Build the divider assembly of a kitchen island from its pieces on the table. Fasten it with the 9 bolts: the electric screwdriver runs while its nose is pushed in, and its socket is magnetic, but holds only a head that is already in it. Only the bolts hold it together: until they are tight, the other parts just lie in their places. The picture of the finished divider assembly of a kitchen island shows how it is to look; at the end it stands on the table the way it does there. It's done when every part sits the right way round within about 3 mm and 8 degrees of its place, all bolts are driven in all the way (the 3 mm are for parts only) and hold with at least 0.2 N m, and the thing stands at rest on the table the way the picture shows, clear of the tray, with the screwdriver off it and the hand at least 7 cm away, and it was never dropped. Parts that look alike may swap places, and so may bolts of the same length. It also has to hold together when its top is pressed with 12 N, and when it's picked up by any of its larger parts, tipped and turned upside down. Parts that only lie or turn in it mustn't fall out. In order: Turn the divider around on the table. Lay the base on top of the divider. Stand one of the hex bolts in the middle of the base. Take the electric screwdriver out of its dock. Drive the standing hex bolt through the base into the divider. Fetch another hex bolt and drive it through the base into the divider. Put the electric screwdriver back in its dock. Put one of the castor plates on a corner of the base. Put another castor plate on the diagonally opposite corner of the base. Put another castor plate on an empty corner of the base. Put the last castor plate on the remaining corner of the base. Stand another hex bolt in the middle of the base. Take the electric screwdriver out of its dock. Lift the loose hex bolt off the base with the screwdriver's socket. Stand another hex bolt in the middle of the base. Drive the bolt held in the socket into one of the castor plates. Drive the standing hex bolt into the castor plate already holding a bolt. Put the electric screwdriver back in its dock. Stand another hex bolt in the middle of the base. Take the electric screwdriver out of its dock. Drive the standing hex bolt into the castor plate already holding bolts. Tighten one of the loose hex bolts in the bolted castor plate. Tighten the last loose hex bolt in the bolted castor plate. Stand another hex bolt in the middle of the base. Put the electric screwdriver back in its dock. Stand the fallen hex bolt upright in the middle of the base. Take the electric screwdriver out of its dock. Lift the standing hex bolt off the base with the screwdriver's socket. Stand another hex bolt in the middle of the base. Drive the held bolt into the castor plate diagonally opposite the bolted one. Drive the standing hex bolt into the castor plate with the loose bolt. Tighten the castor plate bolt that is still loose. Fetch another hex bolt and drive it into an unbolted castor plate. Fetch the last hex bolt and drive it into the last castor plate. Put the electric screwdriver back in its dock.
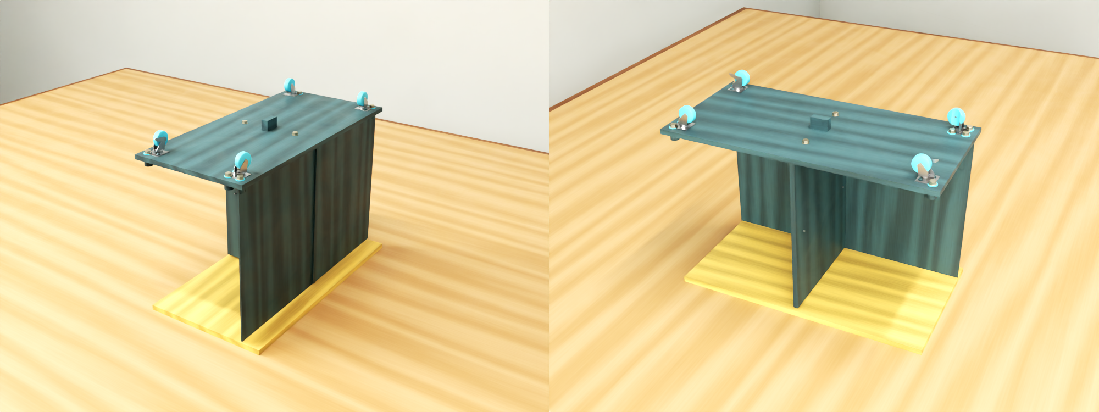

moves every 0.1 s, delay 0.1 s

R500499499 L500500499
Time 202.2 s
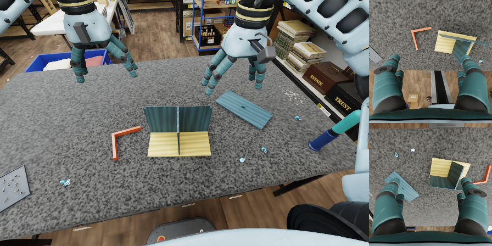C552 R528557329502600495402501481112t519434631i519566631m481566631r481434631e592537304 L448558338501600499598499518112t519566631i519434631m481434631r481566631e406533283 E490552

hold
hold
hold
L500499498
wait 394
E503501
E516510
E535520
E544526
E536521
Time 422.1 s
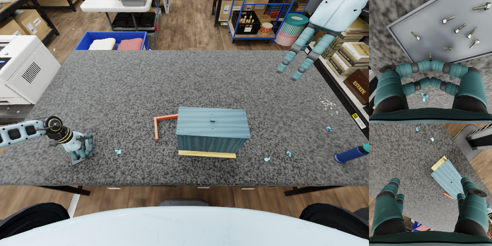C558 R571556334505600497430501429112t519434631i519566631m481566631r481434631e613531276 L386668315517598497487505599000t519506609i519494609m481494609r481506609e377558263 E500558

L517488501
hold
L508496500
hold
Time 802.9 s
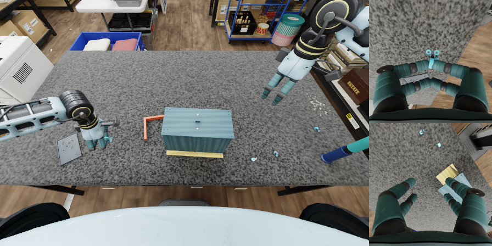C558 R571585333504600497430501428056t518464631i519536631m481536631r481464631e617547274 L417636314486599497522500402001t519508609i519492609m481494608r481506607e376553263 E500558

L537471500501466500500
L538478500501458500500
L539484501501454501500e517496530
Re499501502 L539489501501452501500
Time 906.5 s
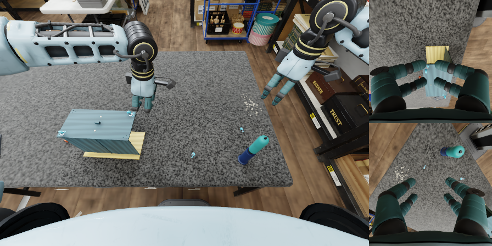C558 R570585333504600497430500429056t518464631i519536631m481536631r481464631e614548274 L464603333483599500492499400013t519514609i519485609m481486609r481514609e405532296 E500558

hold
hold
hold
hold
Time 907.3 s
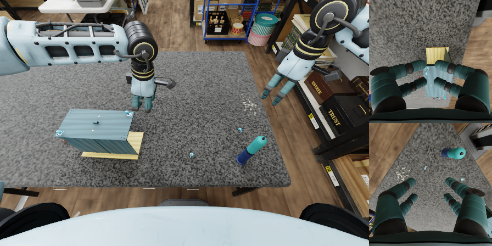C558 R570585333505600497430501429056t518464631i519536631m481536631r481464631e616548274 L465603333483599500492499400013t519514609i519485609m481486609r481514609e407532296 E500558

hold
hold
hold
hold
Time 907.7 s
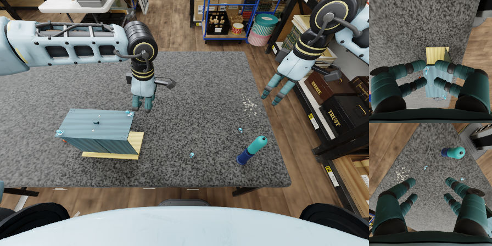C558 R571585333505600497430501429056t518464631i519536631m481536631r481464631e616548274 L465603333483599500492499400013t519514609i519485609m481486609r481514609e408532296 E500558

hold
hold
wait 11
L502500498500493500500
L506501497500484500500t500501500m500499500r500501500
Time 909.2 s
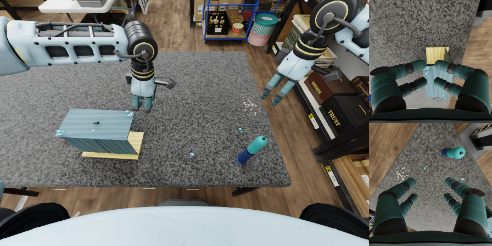C558 R571585333505600497430501429056t518464631i519536631m481536631r481464631e616548274 L465603333483599500492499400013t519514609i519485609m481486609r481514609e408532296 E500558

L510503495500472499500
L514504493500462499500
L516505492501455499500
L518505491501451499500
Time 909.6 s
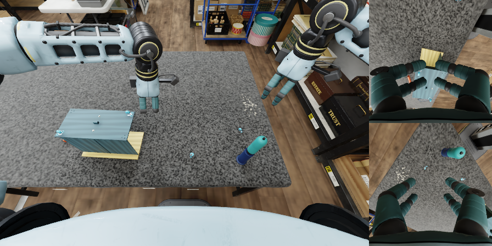C558 R571585333505600497430501429056t518464631i519536631m481536631r481464631e616548274 L468604332485599495523499403014t519515609i519485609m481485609r481515609e410532298 E500558

L518505491501450499500e511500505
L518505491501450498500
L518505492501450498500
L518505491501450499500i500499500m500499500r500501500
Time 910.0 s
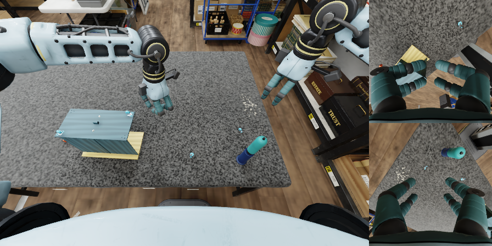C558 R570585333505600497430501429056t518464631i519536631m481536631r481464631e616548274 L475606329490599489570499429014t519515609i519485609m481485609r481515609e413533299 E500558

L518505491501449499500
L518504491501449499500e507497502
L518504491502449499500
L518504490502450500500t500501500
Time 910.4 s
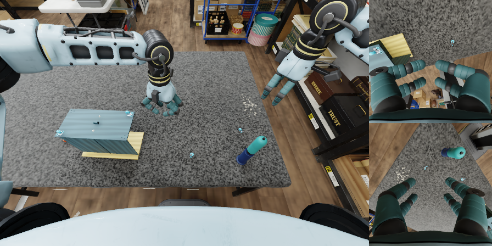C558 R571585333505600497430501429056t518464631i519536631m481536631r481464631e616548274 L481608327498599487597499477015t519515609i519484609m481484609r481516609e415533300 E500558

L518504489501450500500
L519504489501450500500
L519504490501449500500
L518504490501449500500i500499500m500499500r500501500
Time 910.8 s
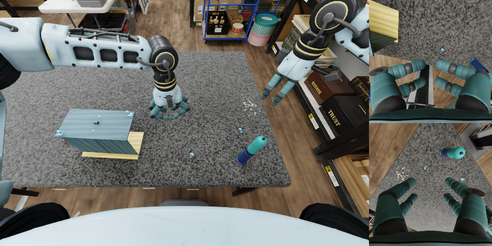C558 R570585333505600497430501429056t518464631i519536631m481536631r481464631e616548274 L488609324504599489595500531016t519516609i519484609m481484609r481516609e417531301 E500558

L518504490501449500500e512490501
L518504490501450500500
L518505491501450501500
L518506491501450501500t500501500
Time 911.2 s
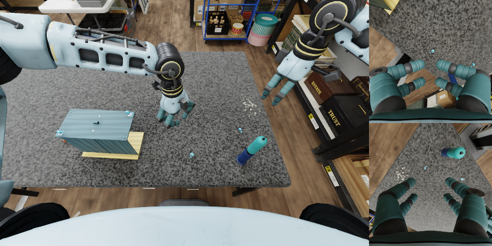C558 R570585333505600497430501429056t518464631i519536631m481536631r481464631e616548274 L494611322508600494564499577016t519516609i519483609m481483609r481517609e421529301 E500558

L518509491501449501500
L517512491501450501500
L518519490500454501500
L519525490500460500500
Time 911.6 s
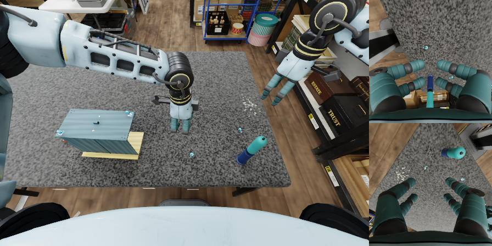C558 R570585333505600497430501429056t518464631i519536631m481536631r481464631e616548274 L499614320508600500514499599017t519517609i519483609m481483609r481517609e427526301 E500558

L521534491500472500500
L521542491500484500500e534517507
L521551490
L520557490
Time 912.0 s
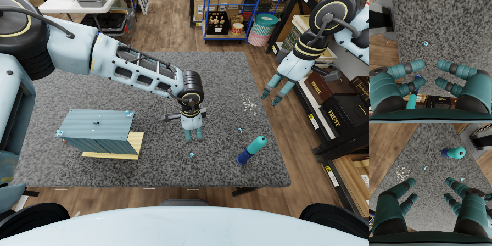C558 R570585333505600497430501429056t518464631i519536631m481536631r481464631e616548274 L506625317507600502484500599017t519517609i519483609m481483609r481517609e436528303 E500558

L520561490
L519562490
L517555491
L513544492
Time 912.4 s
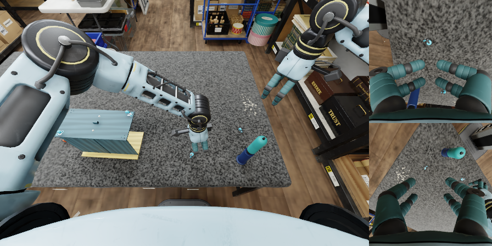C558 R570585333505600497430501429056t518464631i519536631m481536631r481464631e616548274 L513644314506600501482500598018t519517609i519483609m481483609r481517609e447539305 E500558

L508528495e511525499
Re499500501 L503515496
hold
hold
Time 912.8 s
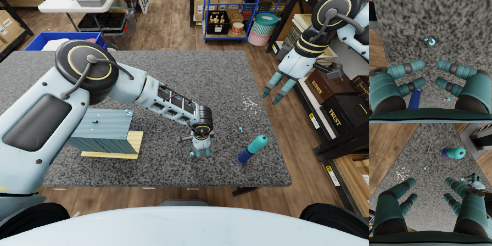C558 R570583333505600497430501429056t518464631i519536631m481536631r481464631e616547274 L515652313507600502483500598018t519517609i519483609m481483609r481517609e453546305 E500558

hold
hold
hold
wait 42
L499500499500503500500
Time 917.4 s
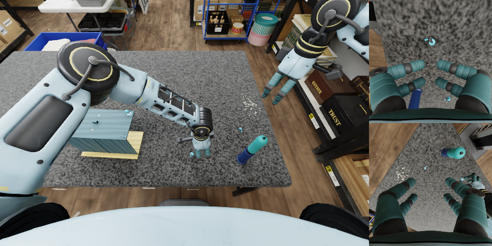C558 R570584333505600497430501429056t518464631i519536631m481536631r481464631e616547274 L516653313507600502483499599018t519517609i519483609m481483609r481517609e453546305 E500558

L499500500500511500500
L498501501500521500500i500499500r500501500
L497502501500532500500
L496502501500540500500
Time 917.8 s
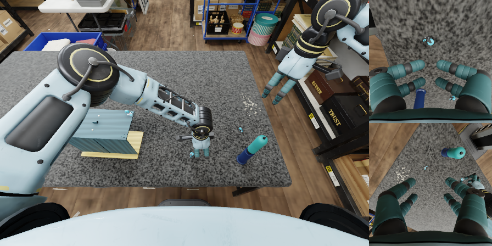C558 R570584333505600497430501429056t518464631i519536631m481536631r481464631e616547274 L515653313507600501497500600018t519517609i519483609m481483609r481517609e453547305 E500558

L496503502500545500500
L496503502500547499500t500501500m500499500
L496503502501548499500
L495503501501548499500
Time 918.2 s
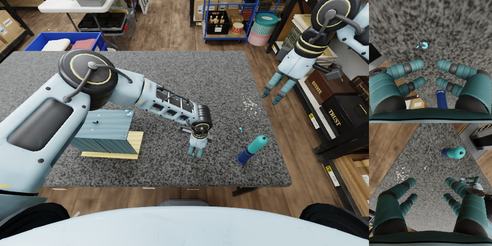C558 R570584333505600497430501429056t518464631i519536631m481536631r481464631e616547274 L515654314507600497544500590019t519517609i519482609m481483609r481518609e451550306 E500558

L496503501501549500500
L496503501500549500500
L496503501500549500500
L496503502500549500500
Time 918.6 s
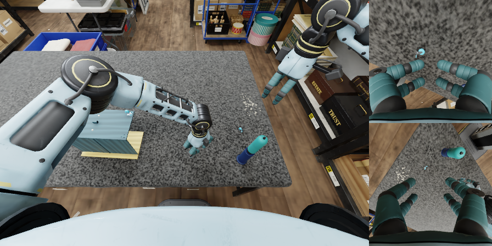C558 R570584333505600497430501429056t518464631i519536631m481536631r481464631e616547274 L514655314505600494584499555019t519518609i519482609m481482609r481518609e450553306 E500558

L495503502500549500500
L496504502501548500500i500499500m500499500r500501500
L496503502501548499500
L496503501500548499500
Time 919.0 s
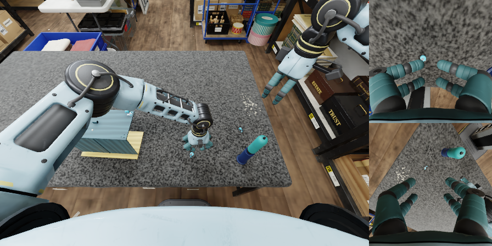C558 R570584333505600497430501429056t518464631i519536631m481536631r481464631e616547274 L513657315501600493600500504020t519518609i519482609m481482609r481518609e450555305 E500558

L495503501500549500500
L495503502500549500500t500501500e504502499
L495503502500549500500
L495502502500549500500
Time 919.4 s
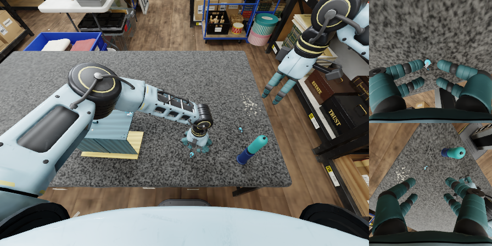C558 R570584333505600497430501429056t518464631i519536631m481536631r481464631e616547274 L511658316497600493588499453021t519518609i519481609m481481609r481519609e451557305 E500558

L496502502500549500500
L496503501500549499500
L496503501500548499500
L496503501500548499500
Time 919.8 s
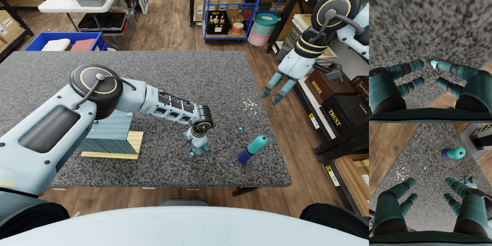C558 R570584333505600497430501429056t518464631i519536631m481536631r481464631e616547274 L510659316494600495551499414021t519519609i519481609m481481609r481519609e451557305 E500558

L495503501501548500500
L495503501501549500500i500499500m500499500r500501500
L495503501500549500500
L496503501500549500500
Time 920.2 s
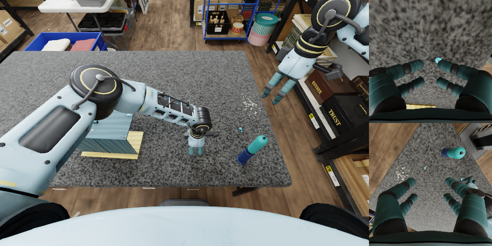C558 R570584333505600497430501429056t518464631i519536631m481536631r481464631e616547274 L508660317493600499500499400022t519519609i519481609m481481609r481519609e451558305 E500558

L496503501500548500500
L496503501500548500500t500501500
L495503502500548500500e498498500
L495503502500548500500
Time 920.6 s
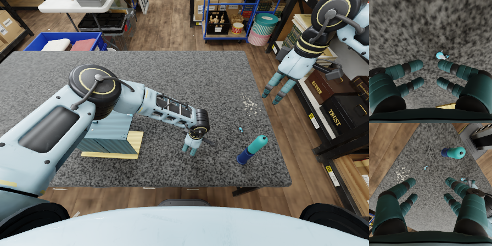C558 R570584333505600497430501429056t518464631i519536631m481536631r481464631e616547274 L507661318493600503449499414023t519519609i519481609m481480609r481519609e450558305 E500558

L496503501500547500500
L497505501500542500500
L497511500500530500500
L498514500500517500500
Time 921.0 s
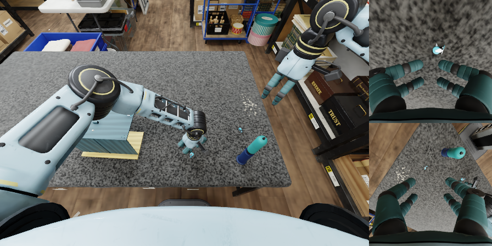C558 R570585333505600497430501429056t518464631i519536631m481536631r481464631e616547274 L506663319495600505414499449023t519520609i519481609m481480609r481520609e449558305 E500558

L499511499
hold
hold
hold
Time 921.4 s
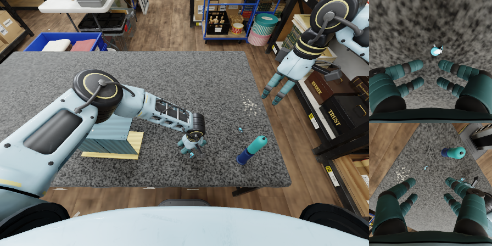C558 R570585333505600497430501429056t518464631i519536631m481536631r481464631e616547274 L506667319496600506409499458023t519520609i519481609m481480609r481520609e450560305 E500558

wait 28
L499500498
L502503495500503499500
L505506491499506499500
L505509490499507499500
L503511492
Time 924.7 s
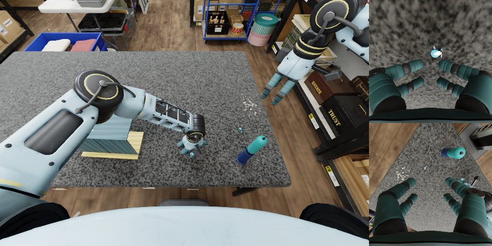C558 R570585333505600497430501429056t518464631i519536631m481536631r481464631e616547274 L507667318496600505408499460023t519520609i519481609m481480609r481520609e450561304 E500558

Le500510498
L500505498
hold
L499500499
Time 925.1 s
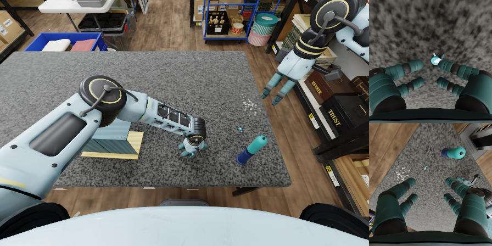C558 R570585333505600497430501429056t518464631i519536631m481536631r481464631e616547274 L508670316497600505407499464023t519520609i519481609m481480609r481520609e451564304 E500558

hold
hold
hold
hold
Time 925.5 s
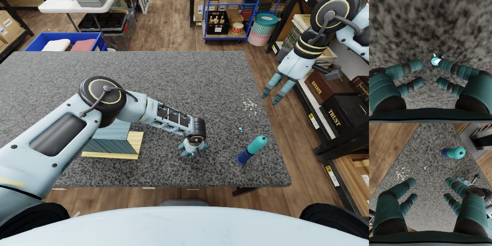C558 R570584333505600497430501429056t518464631i519536631m481536631r481464631e616547274 L508670316497600505407499464023t519520609i519481609m481480609r481520609e451564304 E500558

hold
L497500499
L494500498
L491501497
L489502496
L489504495
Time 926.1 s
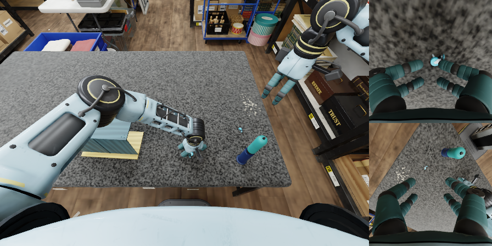C558 R570584333505600497430501429056t518464631i519536631m481536631r481464631e616547274 L507670316497600505407499464023t519520609i519481609m481480609r481520609e449564304 E500558

L490506496
L490505496
L491502496
L492495496
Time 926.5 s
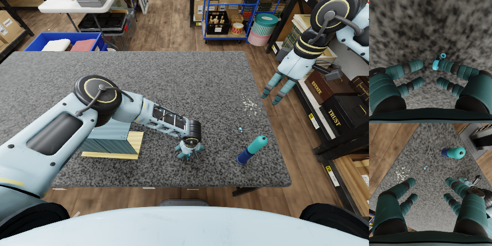C558 R570584333505600497430501429056t518464631i519536631m481536631r481464631e616547274 L504672315497600505407499464023t519520609i519481609m481480609r481520609e448564304 E500558

L494487498
L494484501503501501500t500499499i500502499m500501499r500499499
L492488506507502503500t500497499i500504498m500504498r500496498
L491494508509502503500t500496497i500507496m500507496r500493496
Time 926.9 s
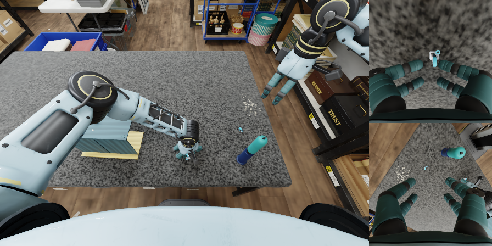C558 R570584333505600497430501429056t518464631i519536631m481536631r481464631e616547274 L502669315497600506407499464023t519520609i519481609m481481609r481519609e445561305 E500558

L493498506507502503500t500496498
Lt500497499i500505498m500505498r500495498
Lt500497499i500503499m500503499
Lt500501502i500496503m500497503r500503503
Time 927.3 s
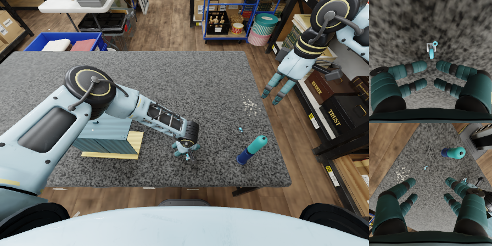C558 R570584333505600497430501429056t518464631i519536631m481536631r481464631e616547274 L499668317494599513406499466012t518515607i519487606m481487606r481513606e446559305 E500558

hold
Lr500504503
hold
hold
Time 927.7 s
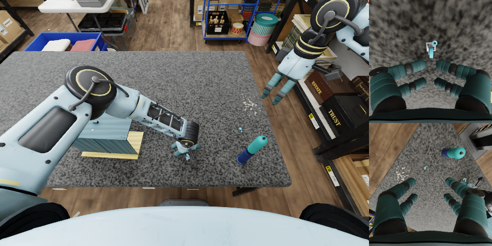C558 R570584333505600497430501429056t518464631i519536631m481536631r481464631e616547274 L499668317494599514406499466016t518516609i519484609m481484608r481516608e446559305 E500558

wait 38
L499502496500497499500
L499506491500491499500
L500509490500490499500e498514498
L500510491500492500500
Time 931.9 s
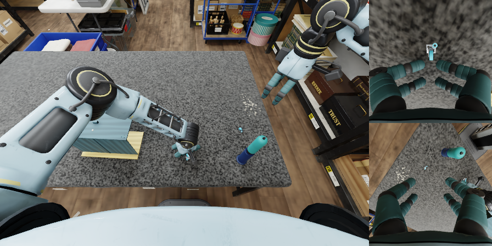C558 R570584333505600497430501429056t518464631i519536631m481536631r481464631e616547274 L499669316494599513408499462017t518516609i519483609m481484609r481516609e446559305 E500558

L499508495e496515498
hold
hold
L499501499
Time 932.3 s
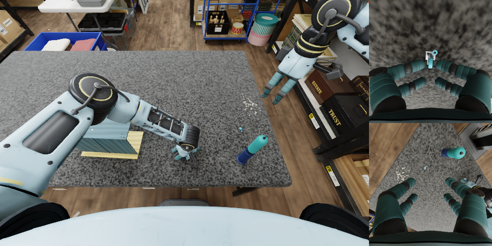C558 R570584333505600497430501429056t518464631i519536631m481536631r481464631e616547274 L499671315493599513410499457017t518516609i519483609m481484609r481516609e446563305 E500558

hold
hold
hold
Lt500495500i500505500m500504500r500495500
hold
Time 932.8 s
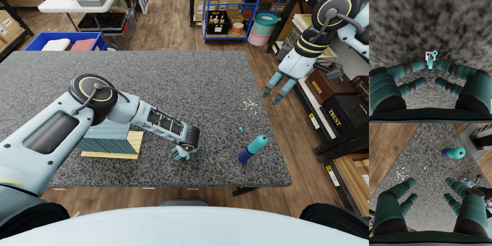C558 R570584333505600497430501429056t518464631i519536631m481536631r481464631e616547274 L499671315493599513410499457017t518516609i519483609m481484609r481516609e445563305 E500558

Lm500504500
Lt500495500i500505500m500504500r500495500
Lt500495500i500505500m500504500r500495500
Lt500497500i500500501m500504500
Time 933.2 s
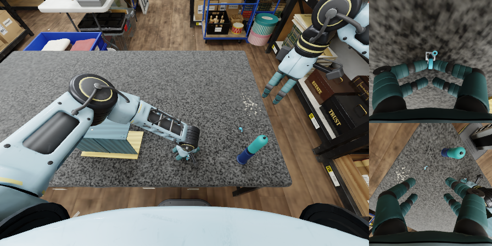C558 R570584333505600497430501429056t518464631i519536631m481536631r481464631e616547274 L499671315493599513410499457006t519510609i519488609m481489609r481511609e445563305 E500558

Lt500501500i500499500m500504501r500495500
Lm500504500r500496500
Lt500500499i500501499r500499500
Lt500497498i500504497m500501498r500499498
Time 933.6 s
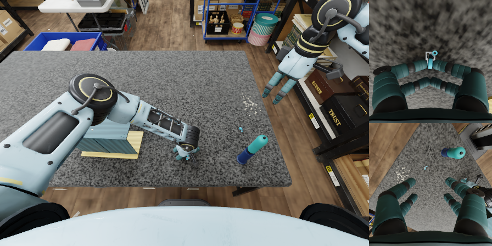C558 R570584333505600497430501429056t518464631i519536631m481536631r481464631e616547274 L499671315493599513410499457007t519511609i519488610m481492609r481506609e445563305 E500558

Lt500495497i500506496m500503496r500497496
Li500507496m500504496r500495496
L499499499
L499498499
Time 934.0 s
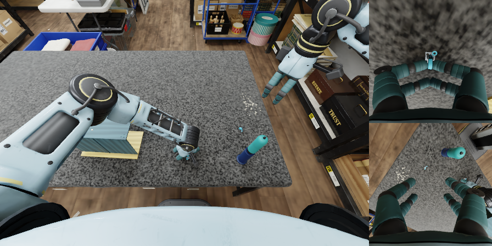C558 R570584333505600497430501429056t518464631i519536631m481536631r481464631e616547274 L499671315493599513410499457004t519509608i519489609m481493608r481506608e445563305 E500558

L499497499
L499495499
L500492499
L500487499
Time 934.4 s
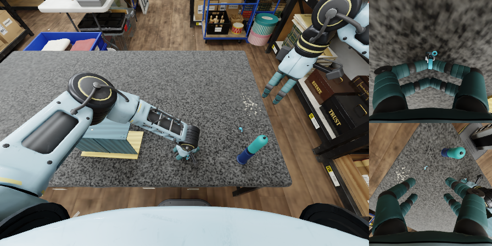C558 R570584333505600497430501429056t518464631i519536631m481536631r481464631e616547274 L499670315493599513410499457003t519509608i519489609m481493608r481505608e445563305 E500558

L500483499
L499486499
hold
hold
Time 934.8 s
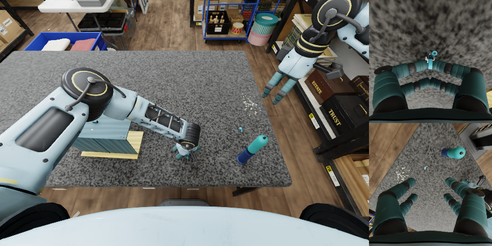C558 R570584333505600497430501429056t518464631i519536631m481536631r481464631e616547274 L499666314493599513410499457003t519509608i519489609m481493608r481505608e444560305 E500558

hold
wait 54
L497495500
L490486501
L481474503
